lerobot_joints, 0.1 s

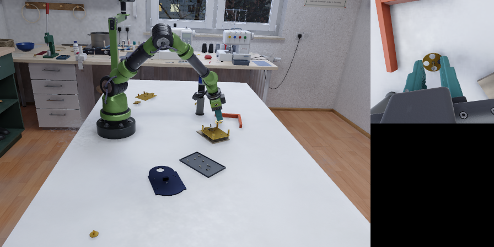R joints 32 43 48 107 -46 28 31, 478 96 44, 32 28 -91, -1 -96 -30, 24. Camera 222 -1189 571, 7 91 -41, 100 -5 4
{"j1.pos": 31.9, "j2.pos": 43.0, "j3.pos": 47.9, "j4.pos": 107.5, "j5.pos": -45.6, "j6.pos": 28.1, "j7.pos": 31.2, "grip.pos": 26}

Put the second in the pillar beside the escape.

{"j1.pos": 29.7, "j2.pos": 43.7, "j3.pos": 45.6, "j4.pos": 107.0, "j5.pos": -45.2, "j6.pos": 26.3, "j7.pos": 34.7, "grip.pos": 20}
